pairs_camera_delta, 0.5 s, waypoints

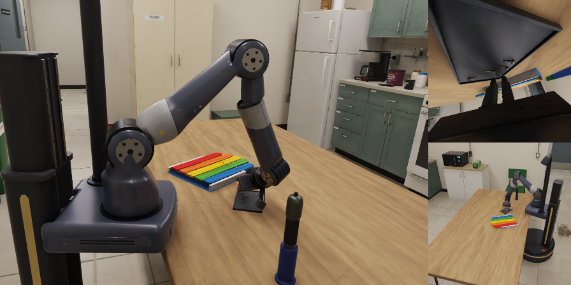R 103 163 1138, -34 36 87, -92 7 -39, 12. Base. Camera 522, 4 -95 -30

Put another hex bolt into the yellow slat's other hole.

position x=+0 y=+10 z=+3 rotation rx=-0.1 ry=+0.5 rz=-0.2 | base forward=+0 left=+0 turn_left=+0.0
